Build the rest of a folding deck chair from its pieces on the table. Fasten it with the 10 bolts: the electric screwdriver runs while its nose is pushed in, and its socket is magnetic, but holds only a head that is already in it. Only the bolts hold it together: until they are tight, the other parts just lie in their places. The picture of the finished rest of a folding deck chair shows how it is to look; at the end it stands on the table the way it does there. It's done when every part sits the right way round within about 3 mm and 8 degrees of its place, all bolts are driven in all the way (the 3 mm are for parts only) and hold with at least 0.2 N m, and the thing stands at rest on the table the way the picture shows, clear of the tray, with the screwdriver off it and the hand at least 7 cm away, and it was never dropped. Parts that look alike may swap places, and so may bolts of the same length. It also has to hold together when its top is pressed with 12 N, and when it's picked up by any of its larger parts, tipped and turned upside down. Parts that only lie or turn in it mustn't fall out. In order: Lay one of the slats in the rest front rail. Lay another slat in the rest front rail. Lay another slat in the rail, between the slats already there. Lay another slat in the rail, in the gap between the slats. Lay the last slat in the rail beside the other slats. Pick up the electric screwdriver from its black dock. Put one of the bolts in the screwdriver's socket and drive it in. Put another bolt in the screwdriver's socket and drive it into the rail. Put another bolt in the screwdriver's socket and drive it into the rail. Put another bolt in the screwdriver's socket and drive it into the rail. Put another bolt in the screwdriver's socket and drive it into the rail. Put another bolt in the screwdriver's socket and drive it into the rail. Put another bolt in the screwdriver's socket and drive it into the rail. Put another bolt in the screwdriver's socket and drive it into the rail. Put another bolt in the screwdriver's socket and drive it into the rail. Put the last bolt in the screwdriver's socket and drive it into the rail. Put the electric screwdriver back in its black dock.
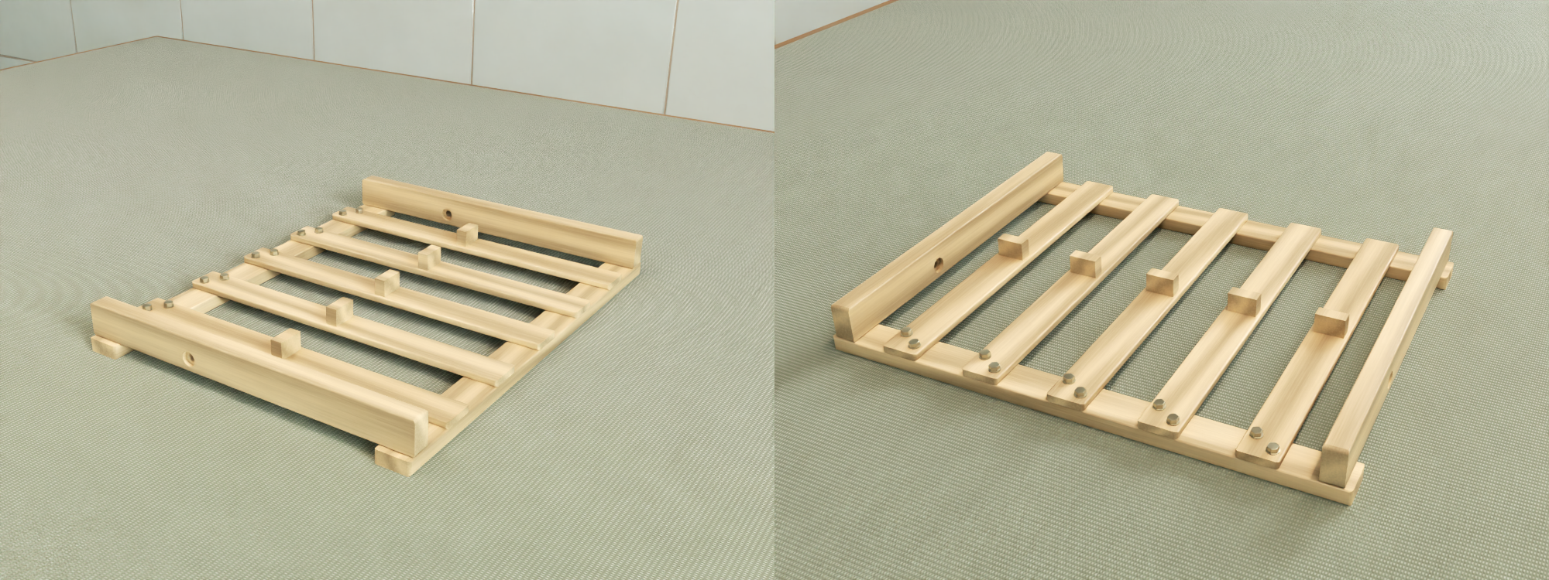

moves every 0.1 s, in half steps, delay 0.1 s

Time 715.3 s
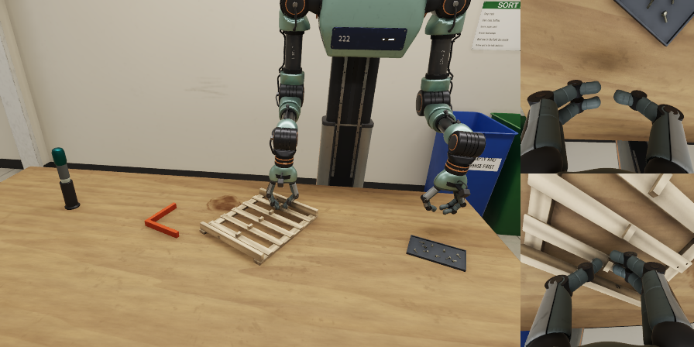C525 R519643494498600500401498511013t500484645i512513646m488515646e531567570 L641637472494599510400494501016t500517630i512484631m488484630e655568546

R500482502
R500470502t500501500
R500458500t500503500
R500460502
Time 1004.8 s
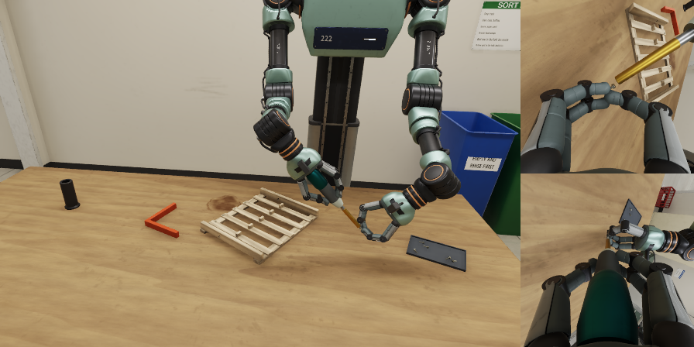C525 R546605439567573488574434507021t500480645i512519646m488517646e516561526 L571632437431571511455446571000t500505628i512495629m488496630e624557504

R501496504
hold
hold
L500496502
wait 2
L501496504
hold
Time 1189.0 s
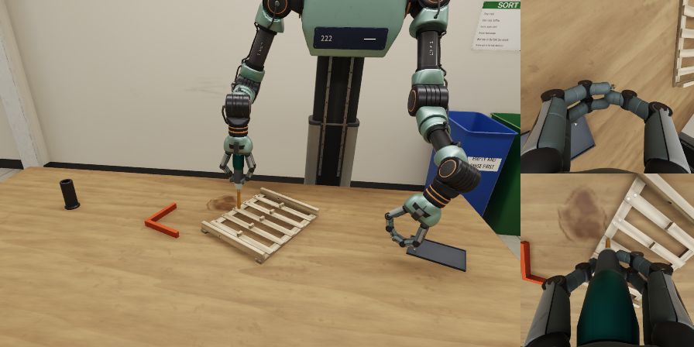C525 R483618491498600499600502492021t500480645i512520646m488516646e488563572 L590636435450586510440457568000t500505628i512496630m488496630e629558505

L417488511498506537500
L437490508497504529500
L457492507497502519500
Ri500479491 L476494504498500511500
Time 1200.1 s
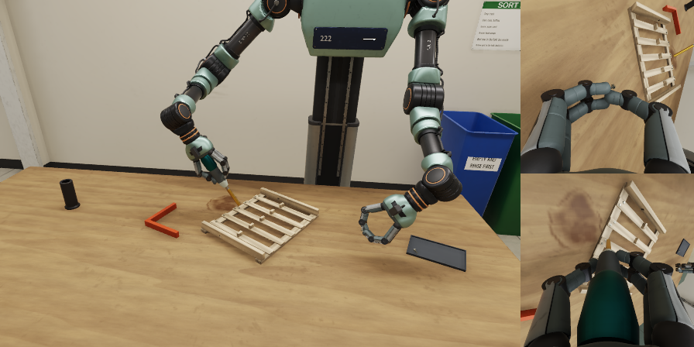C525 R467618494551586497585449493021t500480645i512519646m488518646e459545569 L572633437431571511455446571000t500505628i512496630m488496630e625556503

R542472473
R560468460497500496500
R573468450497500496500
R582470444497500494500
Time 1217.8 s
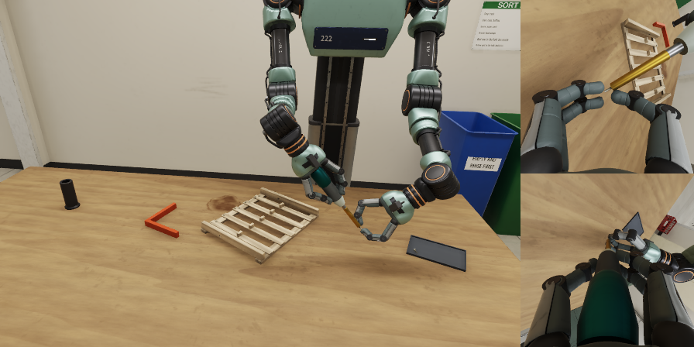C525 R548603439562578490574446539021t500480645i512519646m488518646e519560524 L569630437425566507455442568009t500514629i512488631m488488631e625558506

Lt500499500
L502496502
hold
R498494502 L509490503500498500500
R494490503 L517486503502498498500
R485486508500500502500 L529486503509492491500
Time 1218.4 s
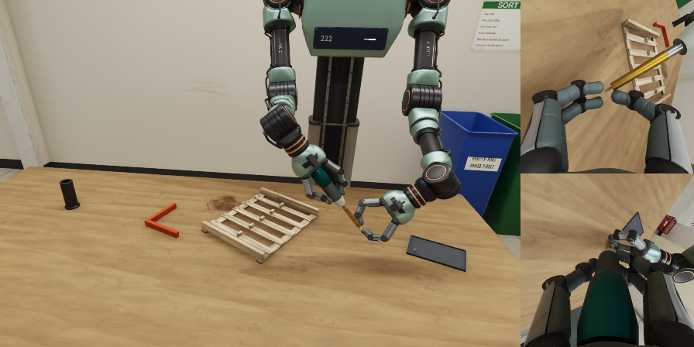C525 R548603439562578490574445539021t500480645i512519646m488518646e519560524 L570629437425566507455442568009t500514629i512488631m488487631e625558507

R474484512503502504500 L539488502516486483500
R457484523505504507500 L549496504524476472500
R441484534506508513500 L556504507530468463500
R422490545509510519500 L560512508533460454500
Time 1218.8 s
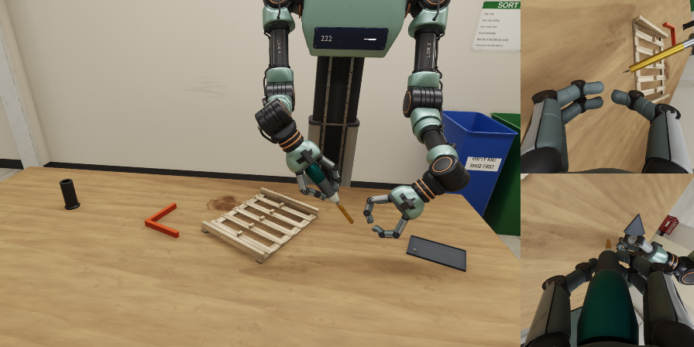C525 R543601441560579491576447537021t500480645i512519646m488518646e517560526 L577628437432573507442441557009t500514629i512488631m488487631e627560510

R413496551512512522500 L560516508532454450500
R410502555512514524500 L560518507530450449500
R412504555512514524500 L560518507526448449500
R410504555512516524500 L560518507520446448500
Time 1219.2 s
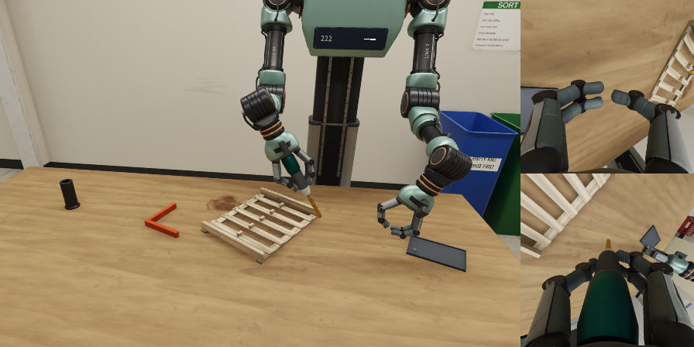C525 R525600450547588492586457526021t500480645i512519646m488518646e509563533 L591632438458590509412457521009t500514629i512488631m488487631e626561512

R410506555510516525500 L560518507516444447500
R408508557510516527500 L560520508510444448500
R410508559510516527500 L558522509506444448500
R412510557508516527500 L552522508503450455500
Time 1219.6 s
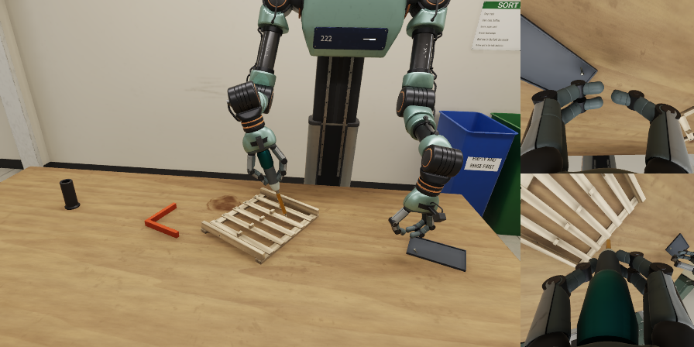C525 R506602461530595495595471513021t500480645i512519646m488518646e498564542 L604636440489599510402491480009t500514629i512488631m488487631e623561512

R412512557508516525500 L543518503500460464500
R416512554506516525500 L529514503498474474500
R418514554506516525500 L517508503497484484500
R430520546505514521500 L509504505
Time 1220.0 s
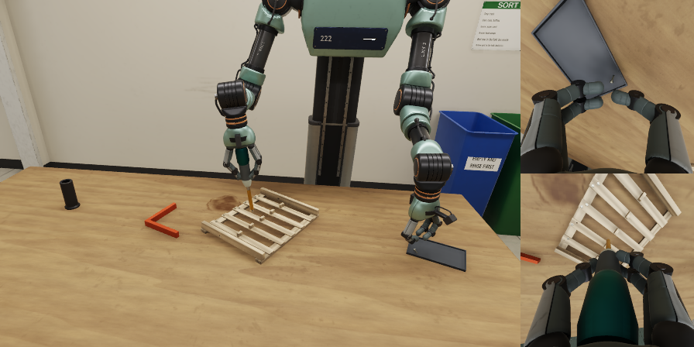C525 R490605472514599497599486502021t500480645i512519646m488518646e487563553 L613640441511599511412515454009t500514629i512488631m488487631e620559510

R445524537503510518500
R467524524502506512500
R484520513501504506500 L502498502500500500500
R495514505
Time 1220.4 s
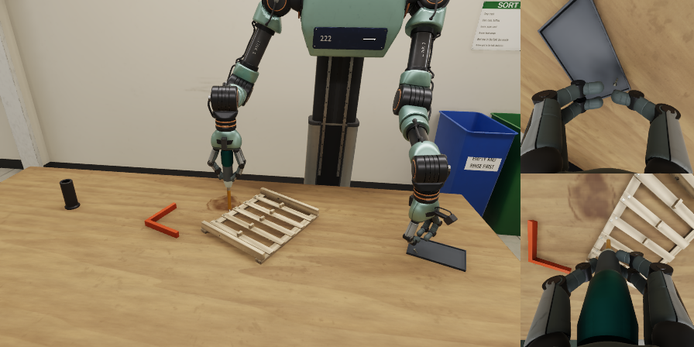C525 R476610480500600499600500493021t500480645i512519646m488518646e481561560 L614641441515598511415518450009t500514629i512488631m488487631e620559510

R500508502
hold
hold
hold
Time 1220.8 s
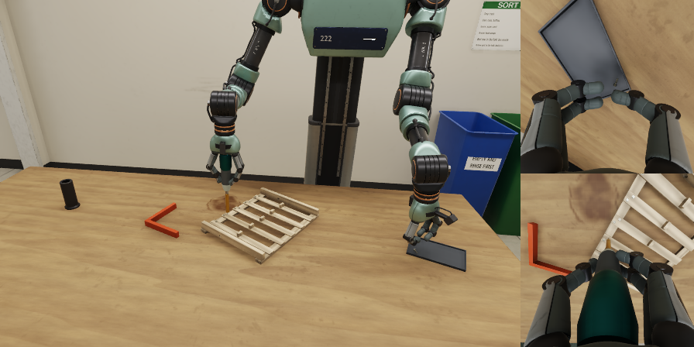C525 R474614481498600500600502492021t500480645i512519646m488518646e482561560 L614641441515598511415518450009t500514629i512488631m488487631e620559510

hold
hold
hold
hold
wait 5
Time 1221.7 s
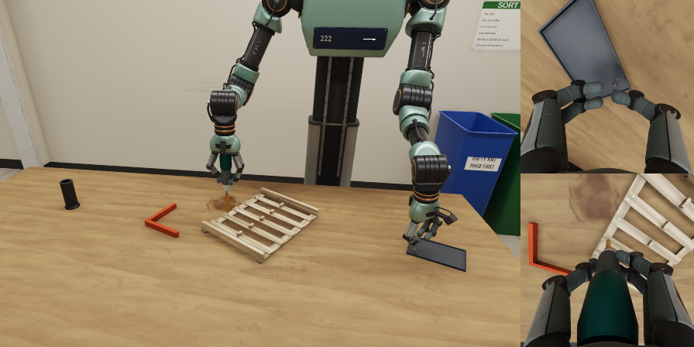C525 R474613481498600500600502492021t500480645i512519646m488518646e482561560 L614641441515598511415518450009t500514629i512488631m488487631e620559510

hold
hold
hold
hold
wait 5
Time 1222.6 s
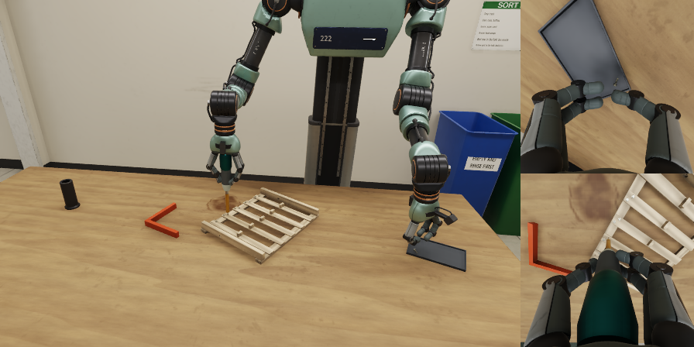C525 R474613481498600500600502492021t500480645i512519646m488518646e482561560 L614641441515598511415518450009t500514629i512488631m488487631e620559510

hold
hold
hold
hold
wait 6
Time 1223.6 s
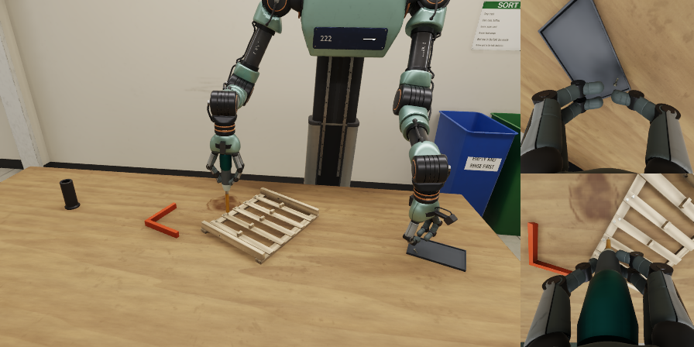C525 R474613481498600500600502492021t500480645i512519646m488518646e482561560 L614641441515598511415518450009t500514629i512488631m488487631e620559510

hold
hold
hold
hold
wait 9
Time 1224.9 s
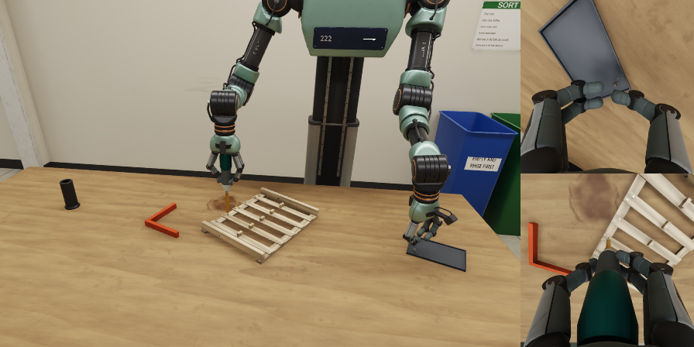C525 R474613481498600500600502492021t500480645i512519646m488518646e482561560 L614641441515598511415518450009t500514629i512488631m488487631e620559510

hold
hold
hold
hold
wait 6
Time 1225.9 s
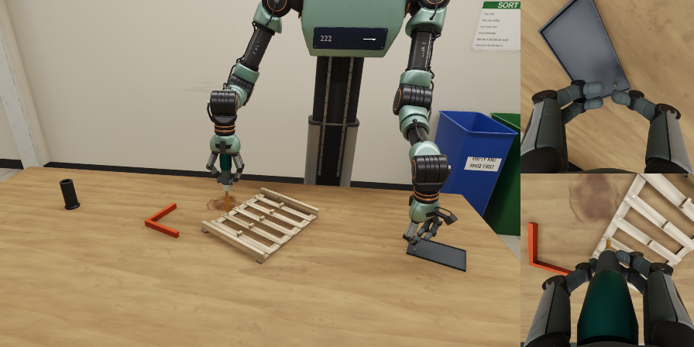C525 R474613481498600500600502492021t500480645i512519646m488518646e482561560 L614641441515598511415518450009t500514629i512488631m488487631e620559510

hold
hold
hold
hold
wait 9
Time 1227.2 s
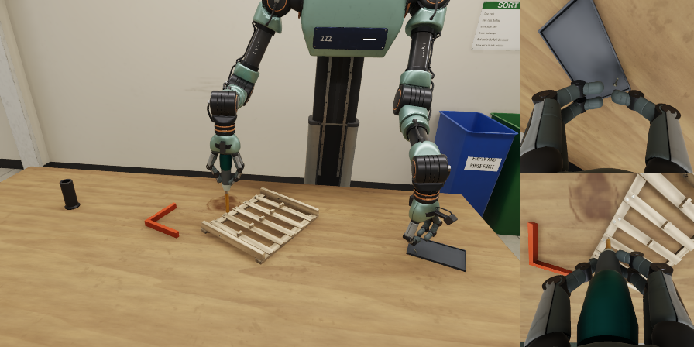C525 R474613481498600500600502492021t500480645i512519646m488518646e482561560 L614641441515598511415518450009t500514629i512488631m488487631e620559510

hold
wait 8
R503496504 L500506502
R503496508 L501516504
R502498510 L501526504
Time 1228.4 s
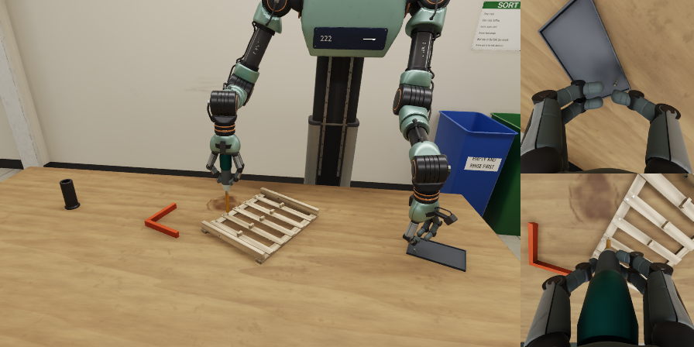C525 R474613481498600500600502492021t500480645i512519646m488518646e482561560 L614641441515598511415518450009t500514629i512488631m488487631e620559510

L501532504
R503498504 L501528504
R503500504 L502518502
L505508503
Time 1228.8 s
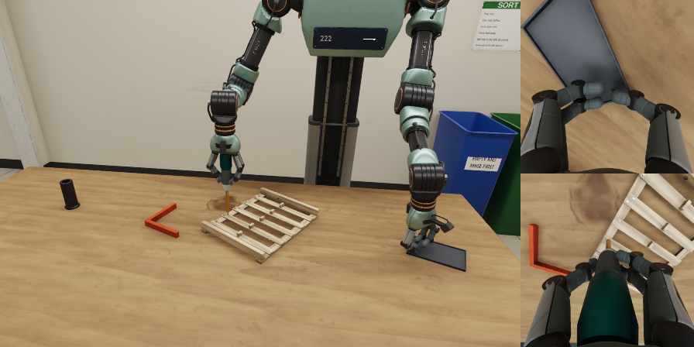C525 R474614482498600500600502492021t500480645i512519646m488518646e482561561 L614647441515598511415519450009t500514629i512488631m488487631e620558507

L507502507
L510500511
L510500513
R502496500 L510500513
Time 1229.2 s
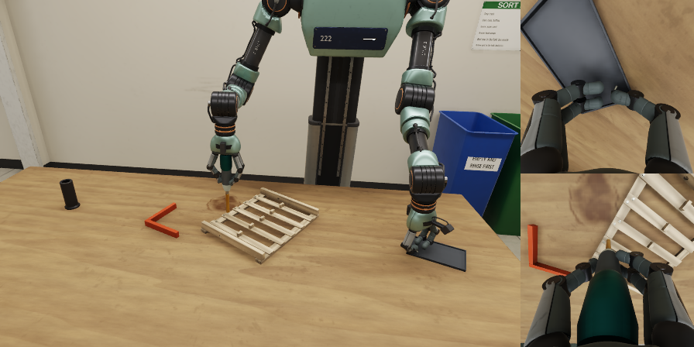C525 R474614482498600500600502492021t500480645i512519646m488518646e482561562 L615648442515598511415518450009t500513629i512488631m488487631e620558508

L510500513t500501501
R504496499 L510500513
R504496501 L510498513
L510498511t500501502
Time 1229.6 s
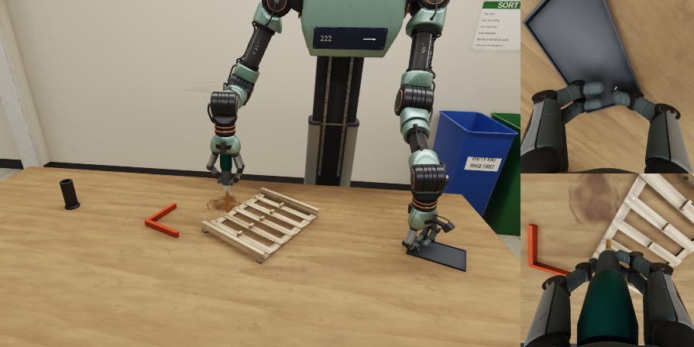C525 R475614482498600500600502492021t500480645i512519646m488518646e482561561 L617648444515598511415518450009t500513629i512488631m488487631e621560511

R501496504 L508496509
L503488504
L498480498
R500498502 L495476493
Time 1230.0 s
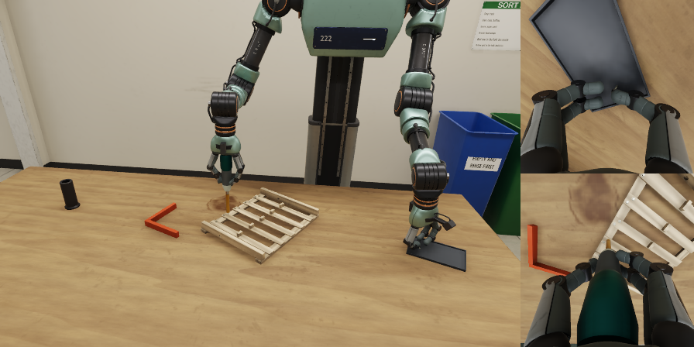C525 R475614482498600500600502492021t500480645i512519646m488518646e482561562 L618648446515598511415518450009t500514630i512488631m488487631e622561513

R502500502 L495478495t500500499
L495484497
L498492500
hold
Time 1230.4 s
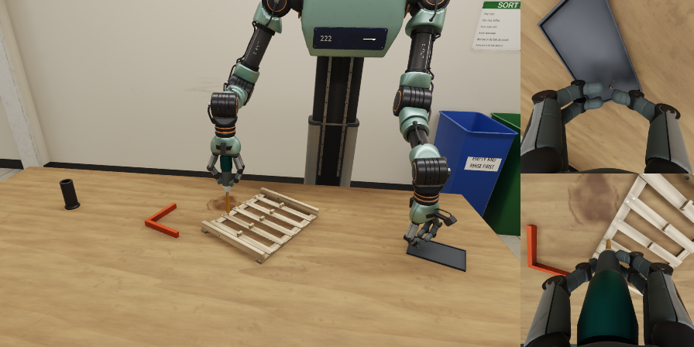C525 R475615482498600500600502492021t500480645i512519646m488518646e482561562 L617644444515598511415518450009t500514630i512488631m488487631e621561513

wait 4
L502498502
hold
hold
R500498502t500519492i500485495m500487495
R500508502t500514495i500489497m500490497
R502516502t500511496i500492497m500493497
R502520502t500509497i500493498m500495498
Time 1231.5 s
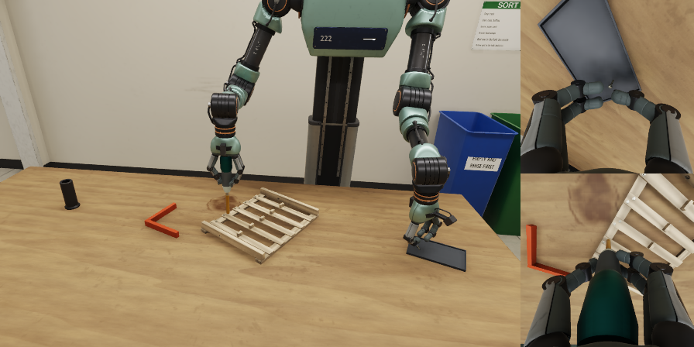C525 R474616482498600500600502492022t500480645i512520646m488518646e482561562 L617643444515598511415518450010t500514630i512488631m488487631e621561513

R503520504t500507498i500495499m500496499
Rt500506498i500496499m500497499
Rt500505499
Rm500499500
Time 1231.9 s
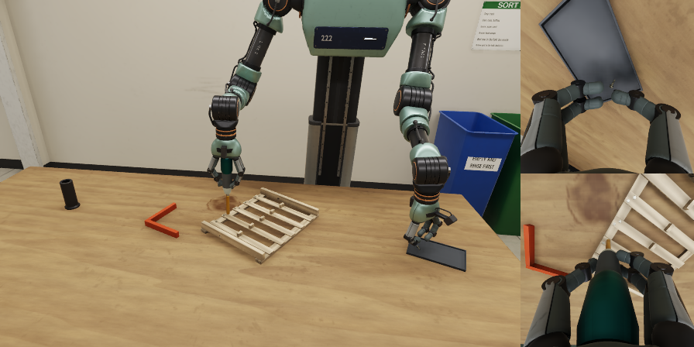C525 R475617482498600500600502492023t500480645i512520646m488518646e483562561 L617643445515598511415518450010t500514630i512488631m488487631e621561513

Ri500497499
Rt500504499i500497500
R501514504t500505499
R501512504t500512496i500491498m500493498
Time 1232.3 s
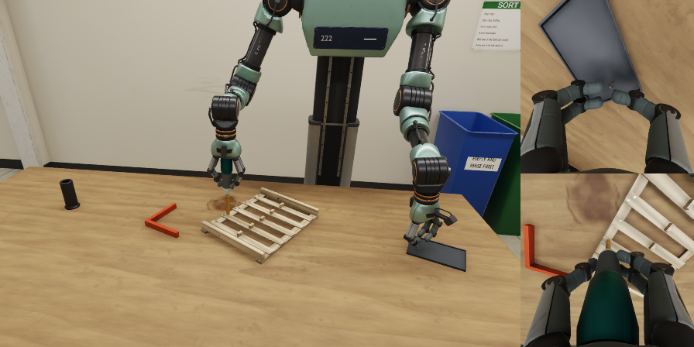C525 R475617482498600500600502492023t500479645i512520646m488519646e483562561 L617643444515598511415518450010t500514630i512488631m488487631e621561513

R501510504t500520492i500485495m500487496
R501508504t500523489i500482493m500484494
hold
Rt500523490i500482494
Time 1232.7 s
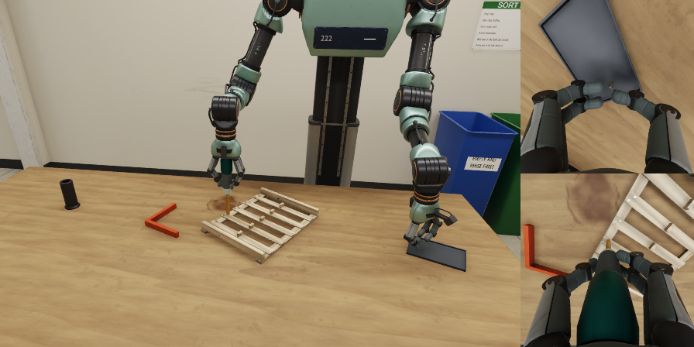C525 R475617481498600500600502492021t500480645i512520646m488518645e483562561 L617644444515598511415518450010t500514630i512488631m488487631e621561513

hold
hold
hold
hold
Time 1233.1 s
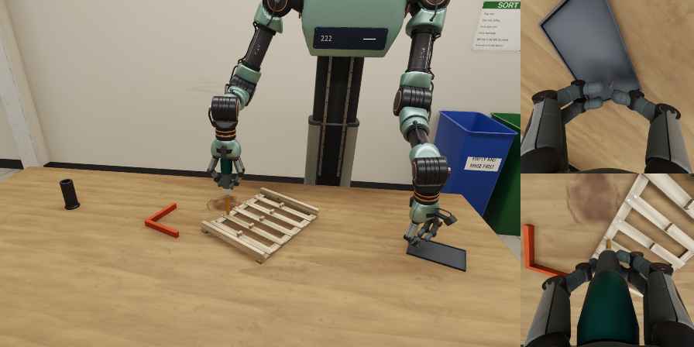C525 R475617482498600500600502492021t500481645i512520646m488518645e483562561 L617643444515598511415518450010t500514630i512488631m488487631e621561513

hold
hold
R501508504
hold
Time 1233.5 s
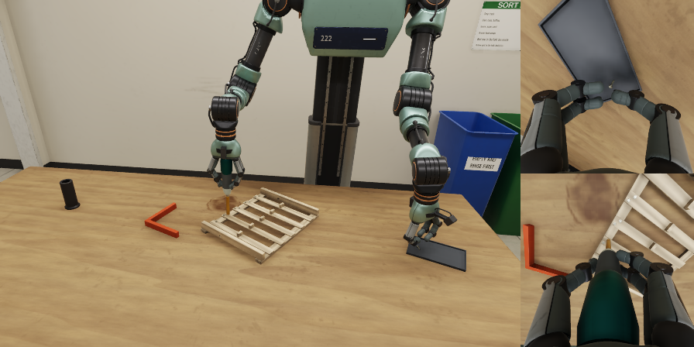C525 R475618482498600500600502492021t500481645i512520646m488518645e483562561 L617643444515598511415518450010t500514630i512488631m488487631e621561513

hold
hold
hold
hold
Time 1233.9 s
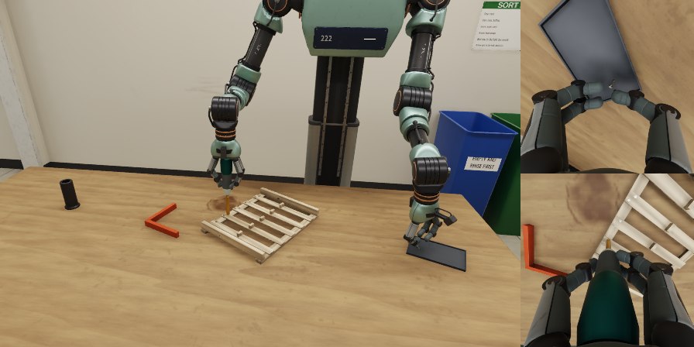C525 R475618482498600500600502492021t500481645i512520646m488518645e483562561 L617643444515598511415518450010t500514630i512488631m488487631e621561513

hold
R501508504
Ri500481493
hold
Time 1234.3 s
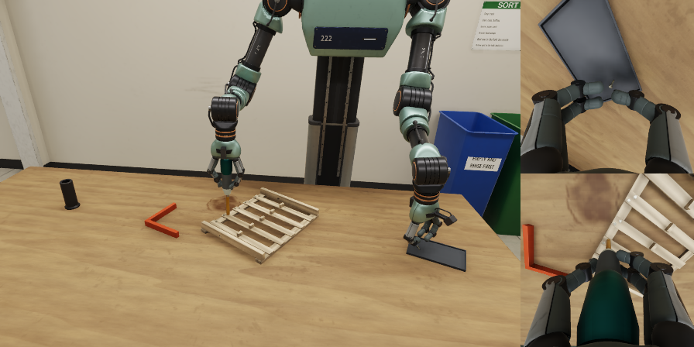C525 R475618482498600500600502492021t500481645i512520646m488518645e483562561 L617643444515598511415518450010t500514630i512488631m488487631e621561513

hold
hold
hold
hold
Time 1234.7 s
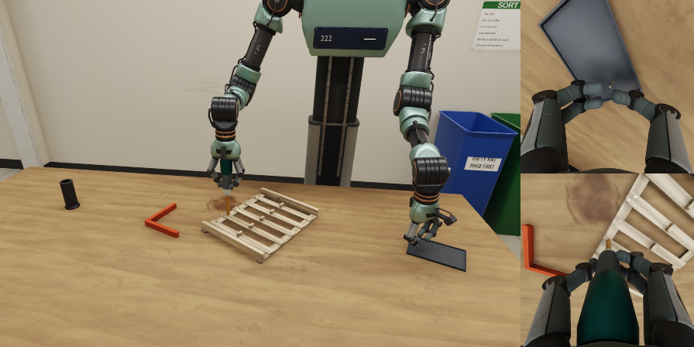C525 R475618482498600500600502492021t500481645i512520646m488518645e483562561 L617643444515598511415518450010t500514630i512488631m488487631e621561513

hold
R503508504
hold
hold
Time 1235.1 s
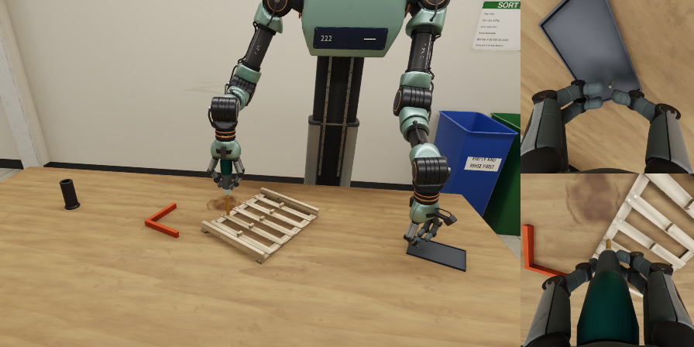C525 R475618482498600500600502492021t500481645i512520646m488518645e483562561 L617643444515598511415518450010t500514630i512488631m488487631e621561513

hold
hold
hold
R501508504
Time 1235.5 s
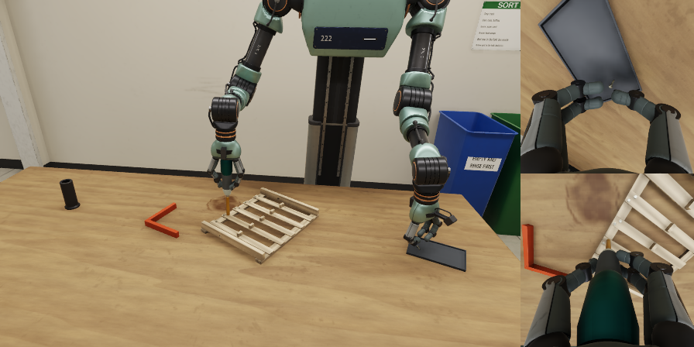C525 R475618482498600500600502492021t500481645i512520646m488518645e484562561 L617643444515598511415518450010t500514630i512488631m488487631e621561513

hold
hold
hold
hold
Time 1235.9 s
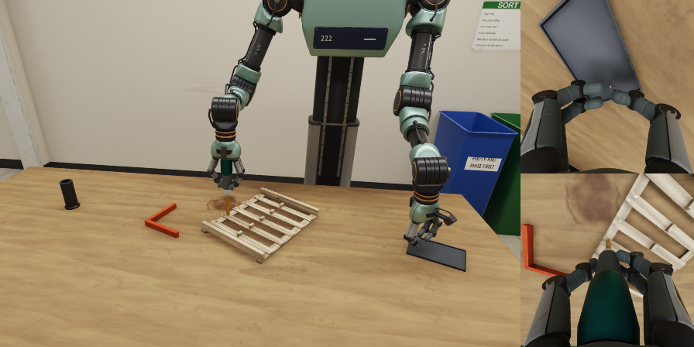C525 R475618482498600500600502492021t500481645i512520646m488518645e484562561 L617643444515598511415518450010t500514630i512488631m488487631e621561513

hold
hold
hold
hold
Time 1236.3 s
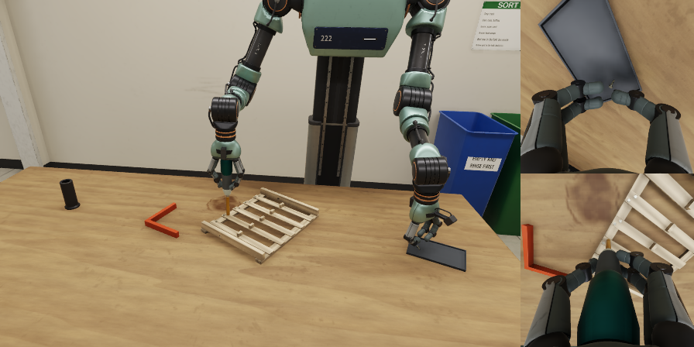C525 R475618482498600500600502492021t500481645i512520646m488518645e484562561 L617643444515598511415518450010t500514630i512488631m488487631e621561513

hold
hold
hold
hold
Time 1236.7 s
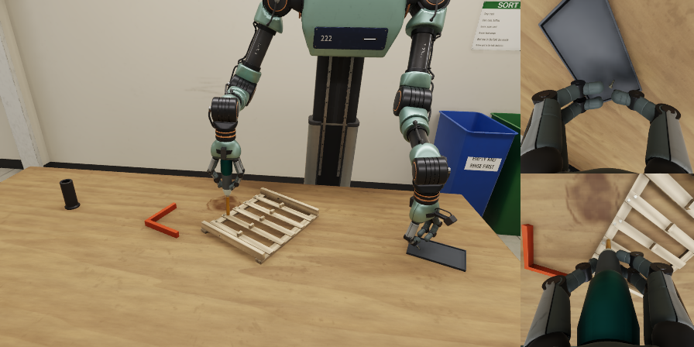C525 R475618482498600500600502492021t500481645i512520646m488518645e484562561 L617643444515598511415518450010t500514630i512488631m488487631e621561513

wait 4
L500498500500504500500
L500500500500512502500
L500500500503522504500
L502500500505534505500
